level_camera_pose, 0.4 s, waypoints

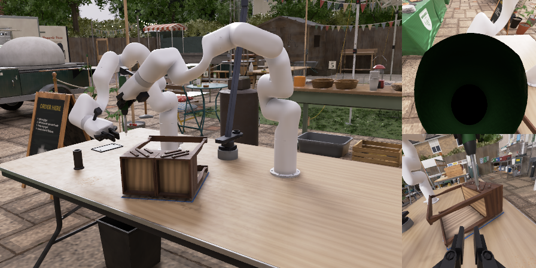R -390 372 1551, 77 22 -59, -63 23 -74, 16. L -301 210 1432, -60 63 50, 64 0 77, 29. Camera 544, -1 23 97, 100 3 0
R402593638577522441437523426016 L425553608440563550564500577029

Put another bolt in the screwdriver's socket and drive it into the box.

R394597657571545446434568470011 L435552585437562547560500580000
